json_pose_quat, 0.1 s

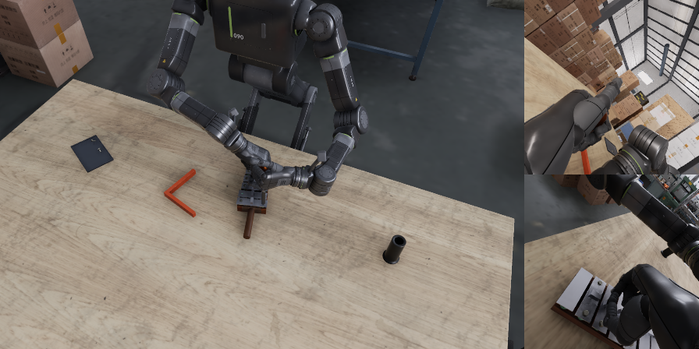R 374 161 46, 0 1 -100, -28 96 1, 0, tips 17 39 105, 20 50 106, 6 44 65, -10 43 57, -22 41 52. L 464 172 211, -25 -95 16, -97 23 -11, 0, tips 69 -93 79, 22 -33 70, 5 -29 61, -12 -28 59, -29 -50 73. Base. Camera 1167 517 1083, -58 -25 -77, -40 91 1
{"right": {"position": [0.374, 0.161, 0.046], "rotation": [0.001, -0.144, 0.990, 0.003], "gripper": 0.000, "thumb": [0.017, 0.039, 0.105], "index": [0.020, 0.050, 0.106], "middle": [0.006, 0.044, 0.065], "ring": [-0.010, 0.043, 0.057], "little": [-0.022, 0.041, 0.052]}, "left": {"position": [0.464, 0.172, 0.211], "rotation": [0.576, 0.366, -0.534, 0.499], "gripper": 0.000, "thumb": [0.069, -0.093, 0.079], "index": [0.022, -0.033, 0.070], "middle": [0.005, -0.029, 0.061], "ring": [-0.012, -0.028, 0.059], "little": [-0.029, -0.050, 0.073]}, "base": [0.000, 0.000, 0.000]}

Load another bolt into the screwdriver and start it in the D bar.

{"right": {"position": [0.375, 0.160, 0.043], "rotation": [0.000, -0.143, 0.990, 0.001], "thumb": [0.018, 0.042, 0.104], "index": [0.021, 0.047, 0.105], "middle": [0.006, 0.045, 0.065], "ring": [-0.010, 0.042, 0.057], "little": [-0.021, 0.040, 0.053]}, "left": {"position": [0.465, 0.174, 0.219], "rotation": [0.580, 0.366, -0.529, 0.500], "thumb": [0.064, -0.096, 0.080], "index": [0.022, -0.035, 0.064], "middle": [0.005, -0.033, 0.058], "ring": [-0.012, -0.030, 0.054], "little": [-0.029, -0.050, 0.072]}}
